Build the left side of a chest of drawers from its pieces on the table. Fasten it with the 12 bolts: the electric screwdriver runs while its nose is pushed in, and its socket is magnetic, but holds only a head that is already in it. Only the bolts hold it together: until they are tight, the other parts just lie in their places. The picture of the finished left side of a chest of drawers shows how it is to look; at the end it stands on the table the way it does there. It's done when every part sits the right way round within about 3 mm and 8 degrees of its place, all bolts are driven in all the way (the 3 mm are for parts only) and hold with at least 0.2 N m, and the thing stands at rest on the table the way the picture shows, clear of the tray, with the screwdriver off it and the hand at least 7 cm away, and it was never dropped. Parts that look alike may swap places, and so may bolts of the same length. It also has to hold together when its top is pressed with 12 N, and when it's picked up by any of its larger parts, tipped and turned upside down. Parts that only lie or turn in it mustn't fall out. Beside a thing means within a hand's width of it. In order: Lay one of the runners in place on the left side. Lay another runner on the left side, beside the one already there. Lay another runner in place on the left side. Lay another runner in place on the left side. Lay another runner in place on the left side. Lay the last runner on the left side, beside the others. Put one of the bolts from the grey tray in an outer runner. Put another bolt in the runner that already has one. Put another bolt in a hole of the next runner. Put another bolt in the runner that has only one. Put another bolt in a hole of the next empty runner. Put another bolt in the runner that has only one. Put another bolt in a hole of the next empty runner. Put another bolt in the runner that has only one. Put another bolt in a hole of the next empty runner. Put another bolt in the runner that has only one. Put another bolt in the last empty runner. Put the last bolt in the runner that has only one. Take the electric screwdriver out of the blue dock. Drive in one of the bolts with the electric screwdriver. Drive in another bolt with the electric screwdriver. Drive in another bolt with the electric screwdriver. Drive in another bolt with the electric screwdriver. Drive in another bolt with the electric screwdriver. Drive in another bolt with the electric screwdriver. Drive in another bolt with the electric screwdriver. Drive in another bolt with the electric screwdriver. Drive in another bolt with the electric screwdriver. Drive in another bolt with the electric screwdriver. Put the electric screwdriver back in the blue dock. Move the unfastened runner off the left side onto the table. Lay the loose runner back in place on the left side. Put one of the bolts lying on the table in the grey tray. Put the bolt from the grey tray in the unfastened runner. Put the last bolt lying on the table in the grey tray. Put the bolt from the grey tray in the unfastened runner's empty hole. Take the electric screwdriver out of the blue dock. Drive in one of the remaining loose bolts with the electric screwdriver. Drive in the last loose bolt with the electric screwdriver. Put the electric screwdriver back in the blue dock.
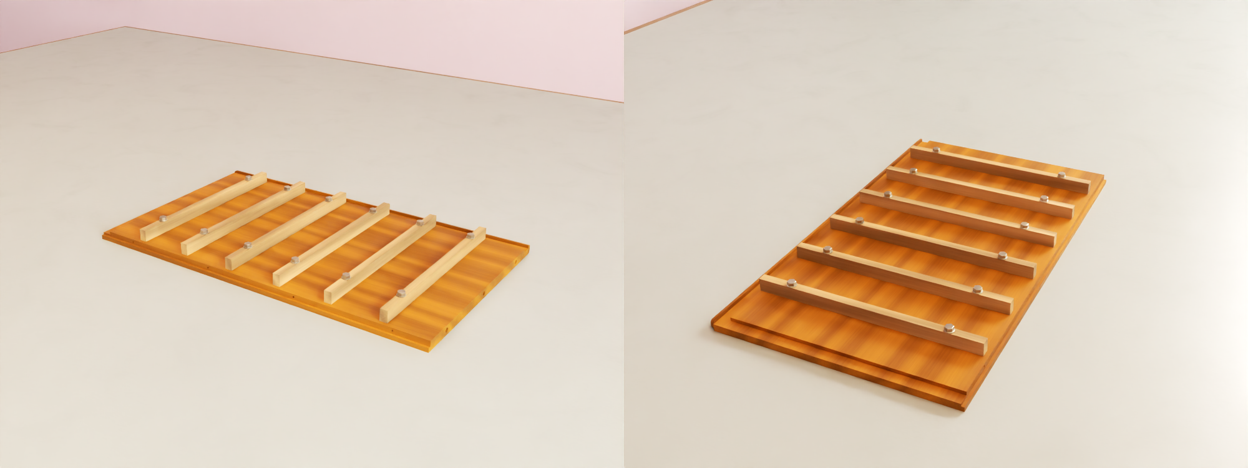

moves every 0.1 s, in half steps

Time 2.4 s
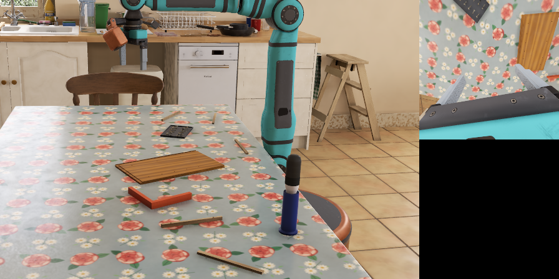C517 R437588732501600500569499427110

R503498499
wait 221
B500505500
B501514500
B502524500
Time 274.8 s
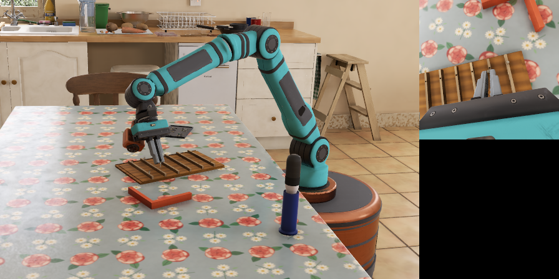C517 R467649660531584455417501444007

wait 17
R503498499
R504500493
R506502490
R509504487
R509506489
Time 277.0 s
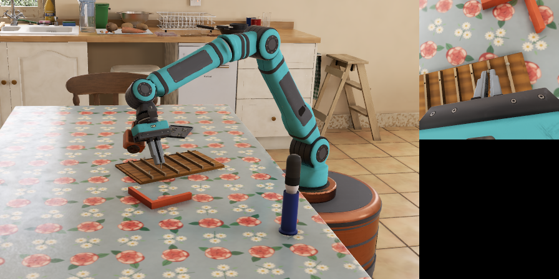C517 R467650659531584456417501444007

R509506489
R507506493
hold
hold
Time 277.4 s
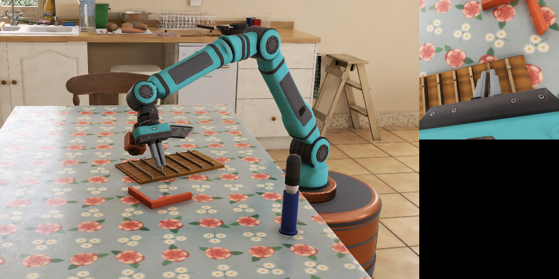C517 R468651657531584456417501444007

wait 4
R500498500
R498498499
hold
hold
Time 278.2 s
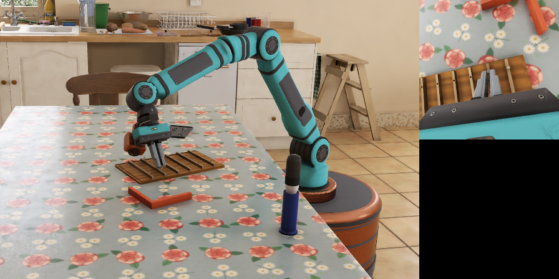C517 R468651657531584456417501444007

hold
R502496501
hold
hold
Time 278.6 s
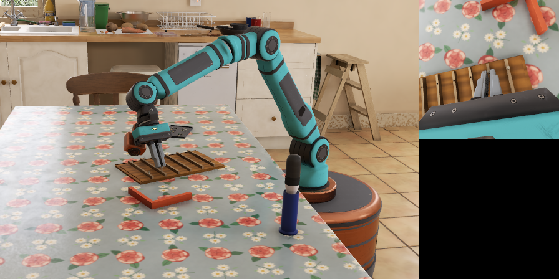C517 R468651657531584455417501444007

hold
hold
hold
R501498503
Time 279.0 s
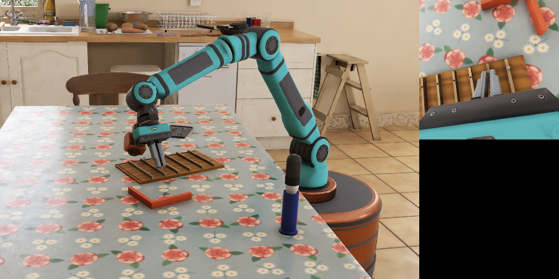C517 R468651657531584455417501444007

hold
hold
hold
hold
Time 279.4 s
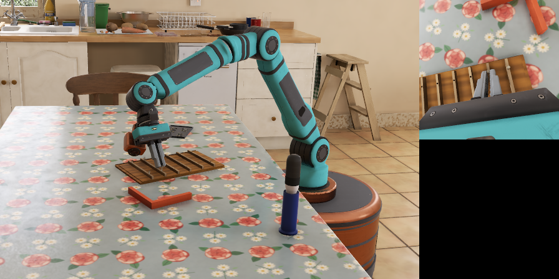C517 R468651657531584455417501444007

hold
hold
R502502501
R502506501
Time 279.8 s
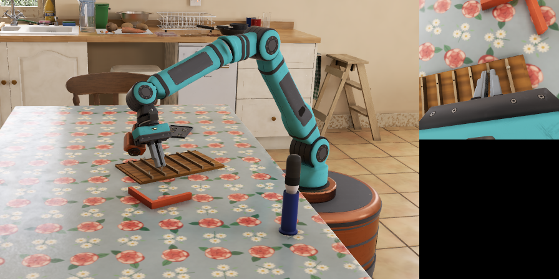C517 R468652657531584455417501444007

R502508501
hold
hold
hold
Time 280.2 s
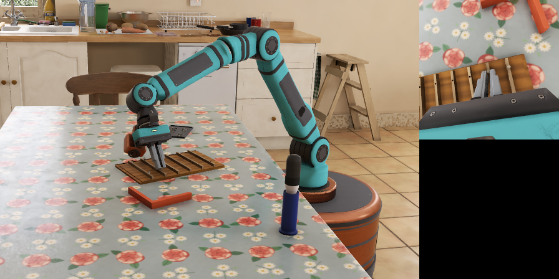C517 R468653657531584455417501444007

hold
hold
hold
R502498501
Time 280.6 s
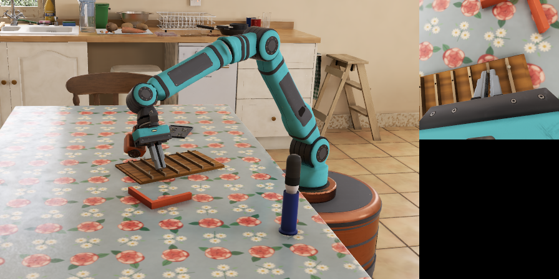C517 R468653657531584455417501444007

hold
hold
R502498501500500500514
R502498501500500500506
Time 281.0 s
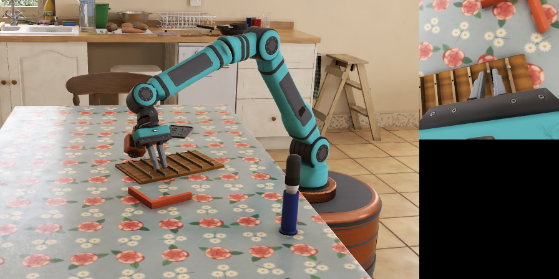C517 R468653657531584455417501444021

hold
R502498501500500500497
hold
R500498500499500502497
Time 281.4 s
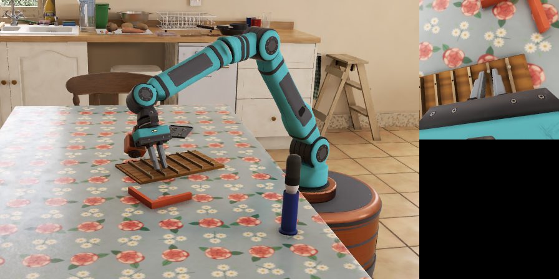C517 R468653657531584456417501444016

hold
hold
R502496501
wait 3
R502498501500500500503
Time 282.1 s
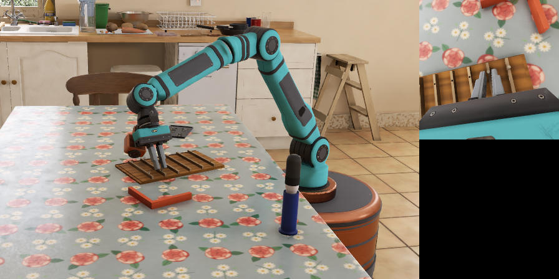C517 R468653657530584455417500444013

hold
R502498501500500500497
hold
hold
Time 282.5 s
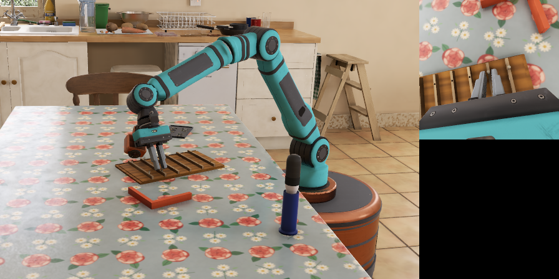C517 R468653657531584455417500444013

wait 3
R502496501498500499503
hold
R501496503500500500497
hold
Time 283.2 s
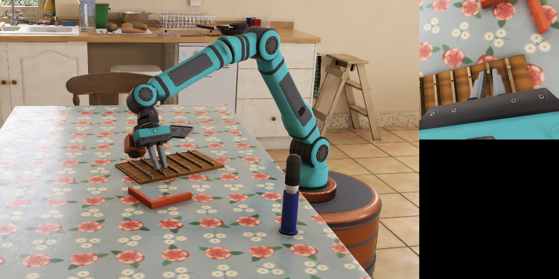C517 R468653657531584455417500444016

hold
hold
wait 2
R502498501500500500503
hold
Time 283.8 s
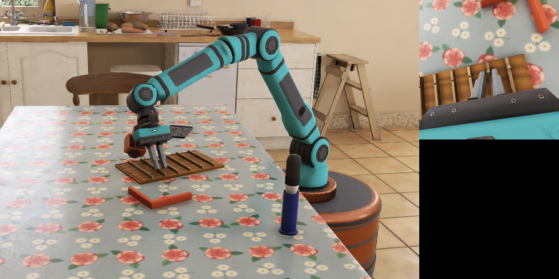C517 R468653657531584455417500444016

hold
R500498500500500500497
hold
hold
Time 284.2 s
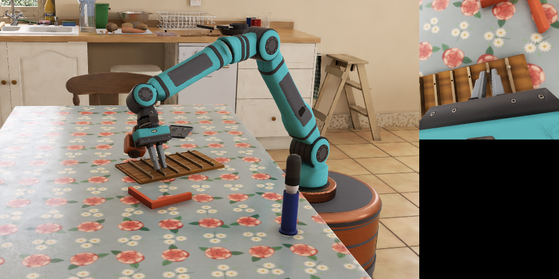C517 R468653657531584455417500444013

R502496501
hold
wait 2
R502498501500500500503
hold
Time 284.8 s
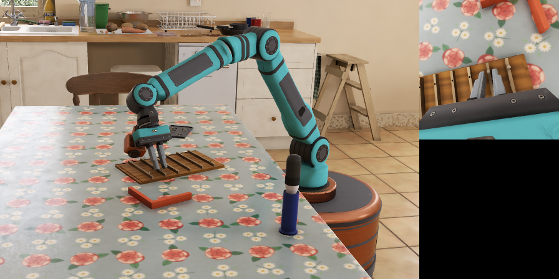C517 R468653657531584455417500444016

R502498501500500500497
hold
hold
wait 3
R502496501500500500503
